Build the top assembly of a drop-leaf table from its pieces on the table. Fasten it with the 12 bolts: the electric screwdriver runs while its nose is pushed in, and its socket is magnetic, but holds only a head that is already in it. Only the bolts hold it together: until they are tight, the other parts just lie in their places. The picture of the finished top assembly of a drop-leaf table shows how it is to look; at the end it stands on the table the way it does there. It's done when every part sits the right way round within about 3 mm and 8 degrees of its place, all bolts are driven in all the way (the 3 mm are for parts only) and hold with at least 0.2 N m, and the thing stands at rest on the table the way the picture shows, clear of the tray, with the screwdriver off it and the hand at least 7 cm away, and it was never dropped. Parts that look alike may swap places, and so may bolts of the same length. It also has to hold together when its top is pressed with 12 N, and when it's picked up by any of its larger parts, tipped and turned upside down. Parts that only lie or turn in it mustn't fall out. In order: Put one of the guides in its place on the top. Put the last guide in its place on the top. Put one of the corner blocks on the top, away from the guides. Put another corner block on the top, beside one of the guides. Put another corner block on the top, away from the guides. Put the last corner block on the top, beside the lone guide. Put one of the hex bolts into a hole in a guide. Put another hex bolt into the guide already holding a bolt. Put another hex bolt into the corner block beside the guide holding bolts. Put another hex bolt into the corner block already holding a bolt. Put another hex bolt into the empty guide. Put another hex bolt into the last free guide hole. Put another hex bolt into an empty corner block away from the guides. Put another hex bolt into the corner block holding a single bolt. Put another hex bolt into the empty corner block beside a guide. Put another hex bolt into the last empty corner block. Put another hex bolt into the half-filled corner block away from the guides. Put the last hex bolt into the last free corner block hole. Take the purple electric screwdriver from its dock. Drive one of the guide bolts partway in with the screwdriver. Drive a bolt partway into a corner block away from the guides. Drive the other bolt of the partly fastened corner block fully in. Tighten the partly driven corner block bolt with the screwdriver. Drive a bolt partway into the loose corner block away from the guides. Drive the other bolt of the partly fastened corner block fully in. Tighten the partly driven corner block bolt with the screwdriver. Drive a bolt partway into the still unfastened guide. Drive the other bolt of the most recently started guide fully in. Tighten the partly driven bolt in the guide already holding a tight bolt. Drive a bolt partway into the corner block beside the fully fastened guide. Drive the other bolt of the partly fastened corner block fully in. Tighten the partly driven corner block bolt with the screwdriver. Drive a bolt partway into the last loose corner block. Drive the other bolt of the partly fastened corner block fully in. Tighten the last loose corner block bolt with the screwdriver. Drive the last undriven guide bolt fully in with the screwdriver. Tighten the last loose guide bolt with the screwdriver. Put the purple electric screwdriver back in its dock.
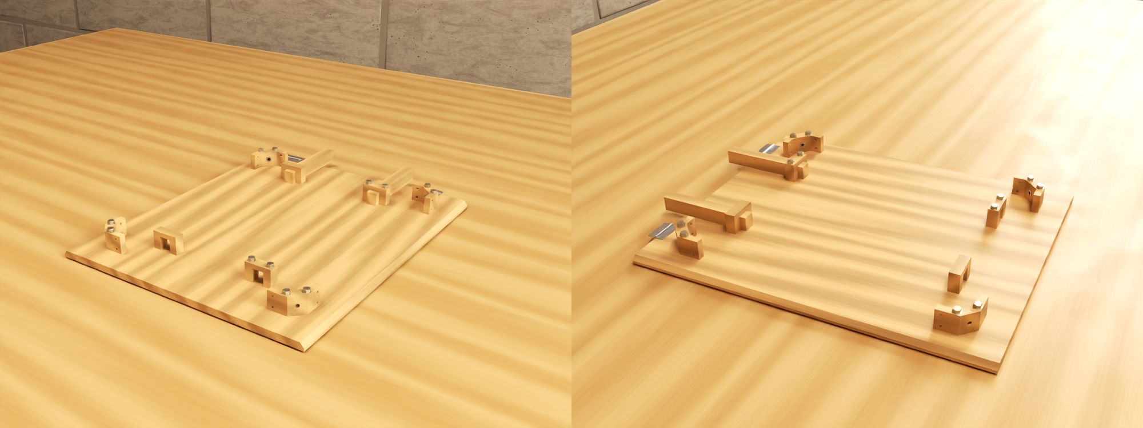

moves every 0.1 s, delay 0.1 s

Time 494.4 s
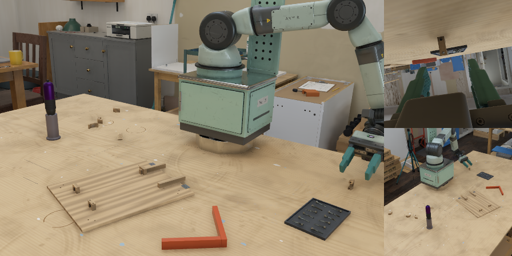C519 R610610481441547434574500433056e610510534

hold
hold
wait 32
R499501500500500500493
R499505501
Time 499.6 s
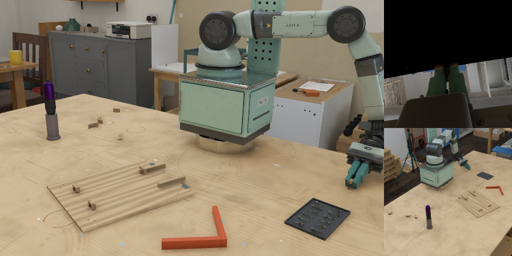C519 R609619482440547435573500432009e611518533

hold
R500500500500500500497
R500500500500500500504
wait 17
R500499500
R500494500
R499488499
R494479498503498497500
R486474497507497494500
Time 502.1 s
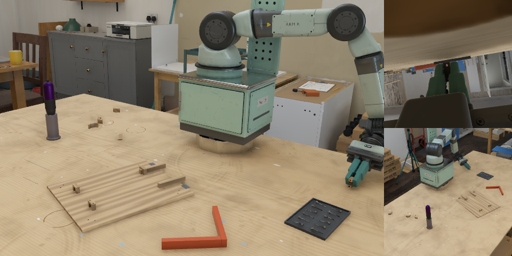C519 R609617482440547435573500432009e611516533

R480476496510496491500
R476483494512495490500
R473489494514494489500
R470491493516494489500
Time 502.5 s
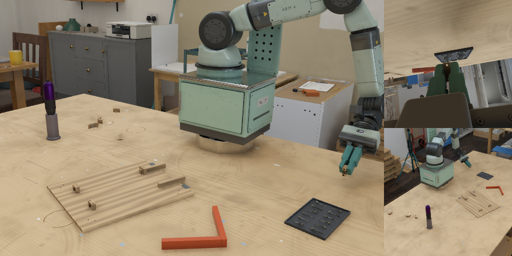C519 R602608480450561438577500437009e604496529

R467493492518493488500
R464495491519492487500
R460497492521492487500
R457497491523492487500
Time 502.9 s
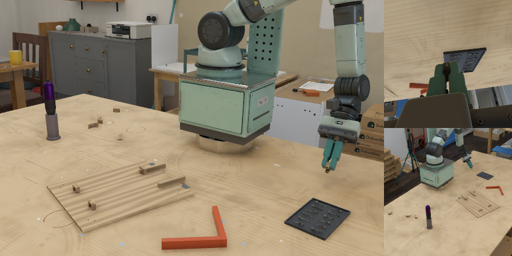C519 R589605477468581452584500445009e589479520

R459498492522492488500
R463500492520492489500
R467501492519493491500
R470501492518494492500e415503459
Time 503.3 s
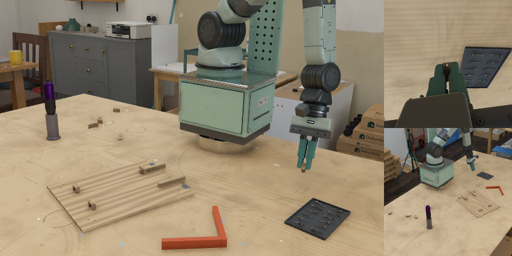C519 R572604474487596476589501455009e565469506

R470502493517494492500e412511465
R468503492518493492500e410520470
R466504492519492492500
R466505492520492493500
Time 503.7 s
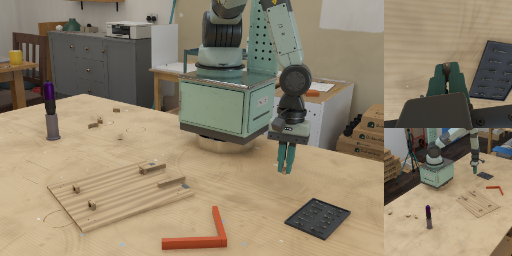C519 R559605471499600500593501463009e529473491

R467507493520493493500
R471509494519493494500
R475512494517494495500
R480515495515494496500
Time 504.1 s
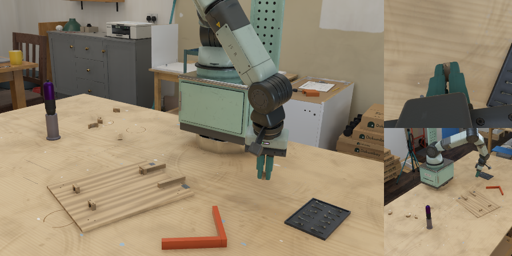C519 R546607468508596528596500473009e501489486

R486515497512496498500
R493512499508497499500
R498507500
hold
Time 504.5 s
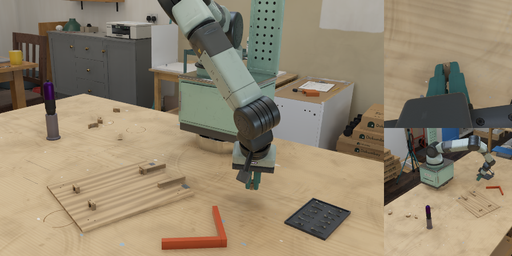C519 R540613467510589545598500479009e495503483

R500501500500500500500
hold
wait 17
R499501500
R499505500500499500500
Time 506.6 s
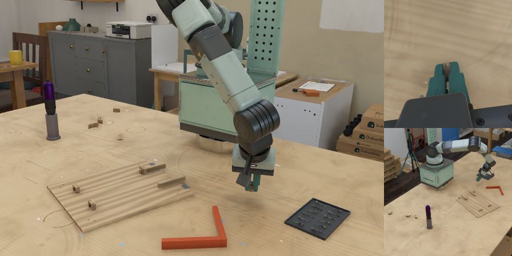C519 R540614467509588546598500479009e496504482

R499509500
R500512500
R500512499
R501509500
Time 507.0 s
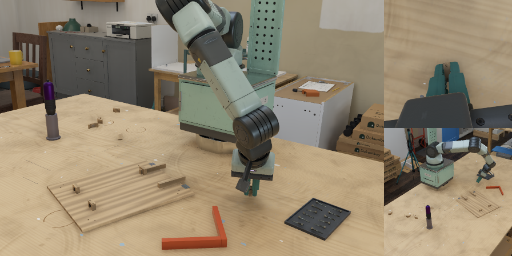C519 R540617467509588546598500480009e496506481

R500505500
R500502500
hold
hold
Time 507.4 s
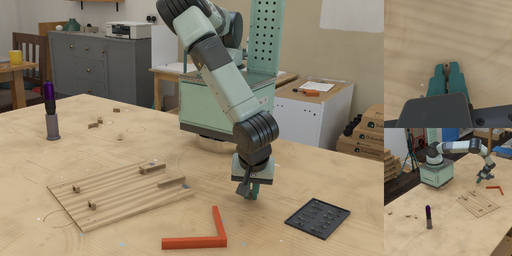C519 R540619467509588546598500480009e496508481

R500500500
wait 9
R500501500
hold
R500501500
R500501500
R500502500
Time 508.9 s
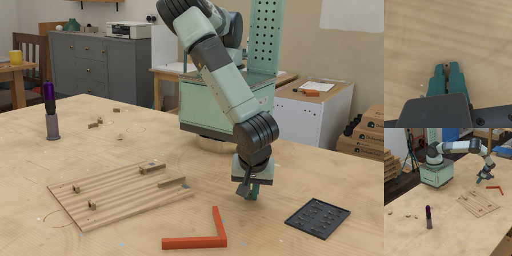C519 R540620467509588546598500480009e496508481

hold
R500502500
hold
hold
R500502500500500500500
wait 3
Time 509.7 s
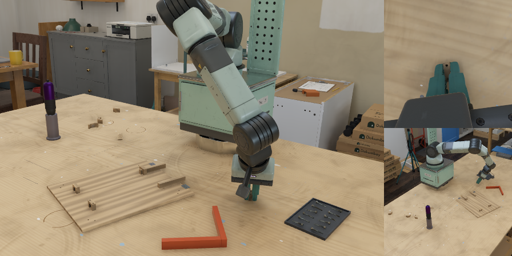C519 R540620467509588546598500480009e496509481

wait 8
R500502500500500500515
R500501500500500500506
R500500500
R502499500500500500493
R500499500500500500493
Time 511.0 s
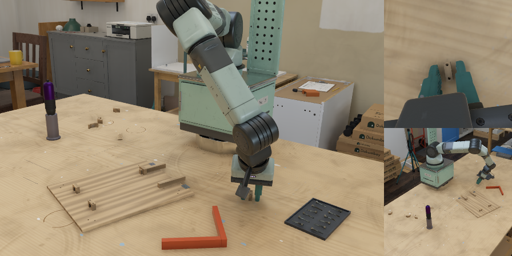C519 R540620467509588546598500480022e496509481

hold
hold
hold
hold
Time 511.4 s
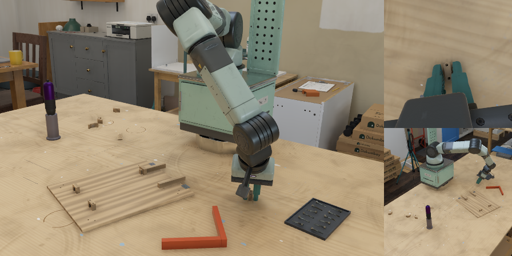C519 R540620467509588546598500480015e496509481

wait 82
R500497500
R500489500
R500483500500501500522
R500487500499504500500
R500495500498508501500
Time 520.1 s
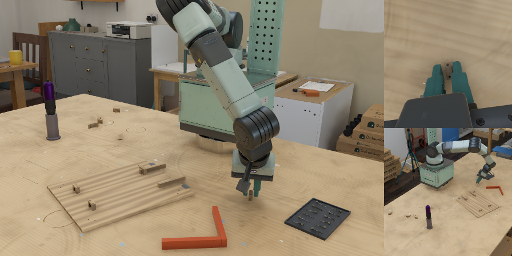C519 R540616467509588546598500480015e496506482

R500499500496513501500
R500499500495515501500
R499499500495518502500
R500499500495519503500
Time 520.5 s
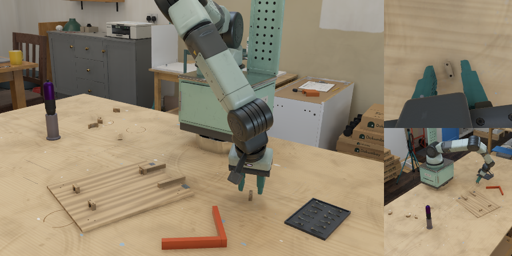C519 R540615467515590540594500465037e493501484

R500499500494521503500
R500499500494523504500
R500498500494525505500
R500498500494527506500
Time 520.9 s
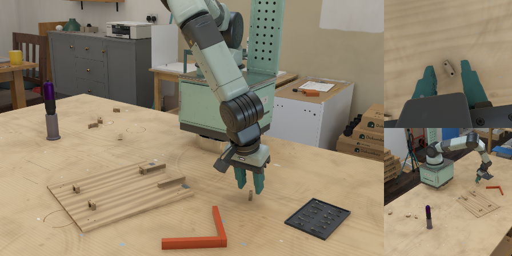C519 R540614467521594527579500439037e493494486

R500498500494528507500
R501498500495529507500
R501498500496528507500
R500499500496527508500
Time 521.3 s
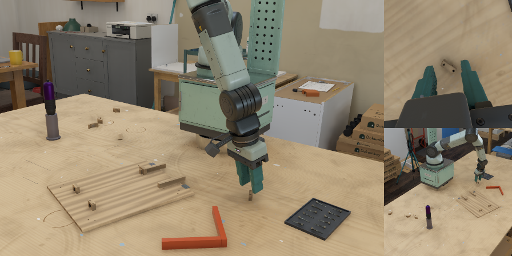C519 R540614467519597511549500413037e502484488

R500499500497525508500
R501499500498524508500
R501499499500521507500
R501499500500519506500
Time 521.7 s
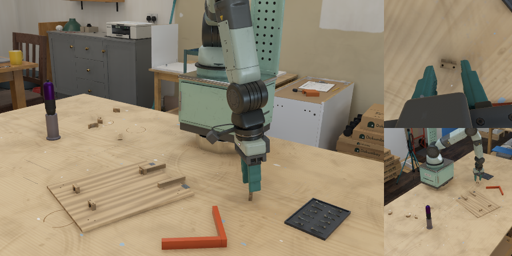C519 R540613467511599501514500401037e518478489

R500500500500518506500
R501500500500516505500
R501500499500512504500
R500500500501509503500
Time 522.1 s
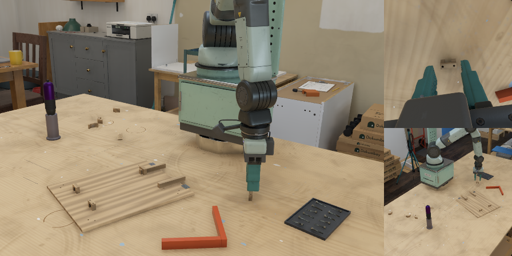C519 R541613467503600500488500401037e530476489

R500500500501505502500
hold
hold
hold
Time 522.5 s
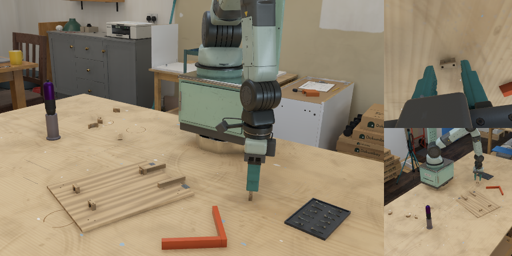C519 R541613467500600500479500402037e534476490

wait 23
R500505501
R500511501500499500500
R500516501
R500517500
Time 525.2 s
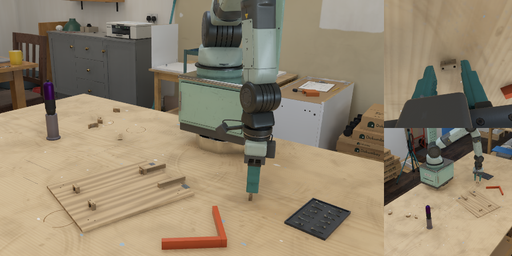C519 R541615467500600500480500402037e534478489

R500514499
R499509499
R499505500
hold
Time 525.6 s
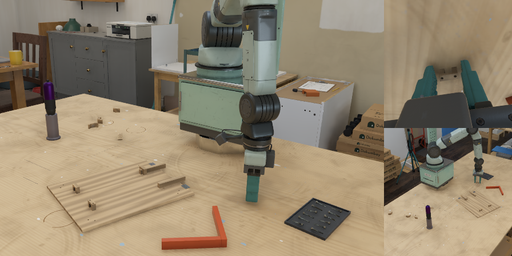C519 R541621467500600500480500402037e535483486

hold
R500500500500500500493
hold
R500500500500500500493
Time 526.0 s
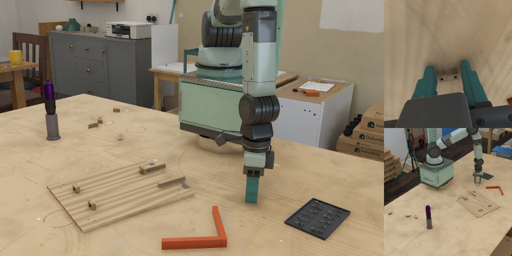C519 R541621467500600500480500402033e535483486

R500500500500500500493
R500500500500500500493
hold
hold
R500500500500500500493
R500500500500500500504
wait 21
R500496500
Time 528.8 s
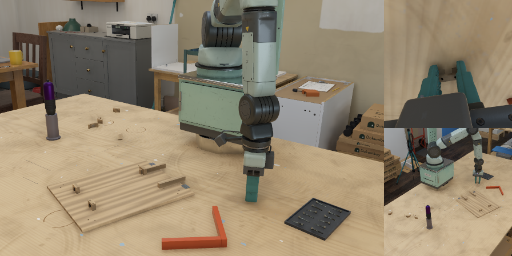C519 R541621467500600500480500402025e535483486

R500490500
R495480501500497500500
R488470503500493500500
R477468504500488500500
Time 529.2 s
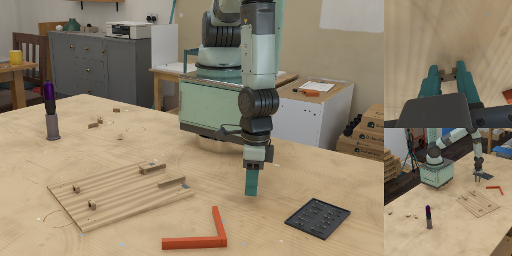C519 R539616467500600500483500401025e534480488

R466474506500485500500
R458484508501483500500
R453489508500482500500
R449494509500481500500
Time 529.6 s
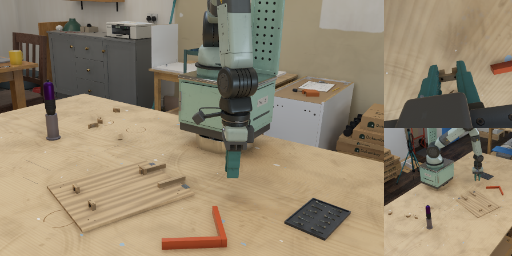C519 R525606470500600500505500400025e521470494

R450497509500481500500
R450500509500481500500e460501510
R450503509500481500500
R451506509500482500500
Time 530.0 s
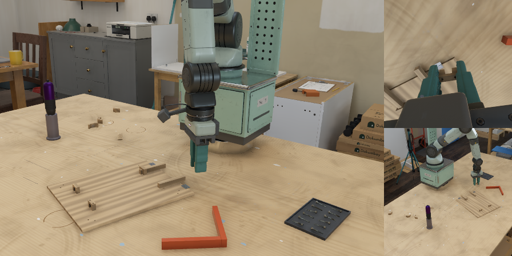C519 R504605474500600500532500405025e503468499

R454508509500483500500
R463512507500485500500
R473515505500488501500
R484514503500492501500
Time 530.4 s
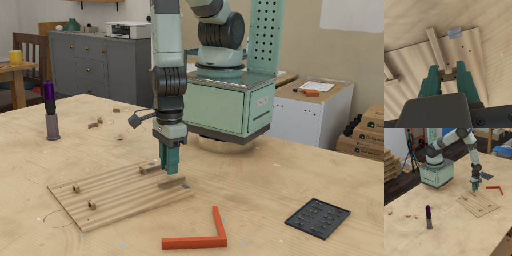C519 R487609477500600500553500415025e486472503

R492510501500495500500
hold
R500502500
hold
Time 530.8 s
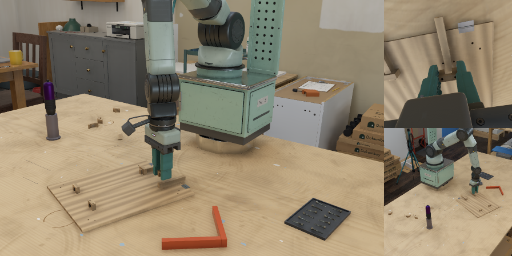C519 R484612478500600500558500419025e483476503

hold
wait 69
R500501500
R499505500
R498508500
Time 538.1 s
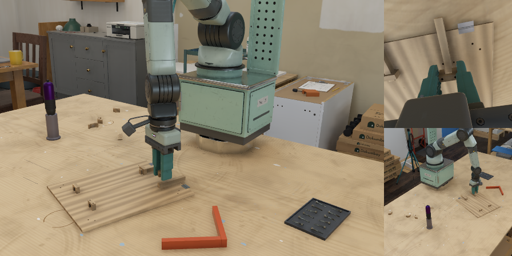C519 R484613478500600500558500419025e483476502

R498507500
hold
hold
hold
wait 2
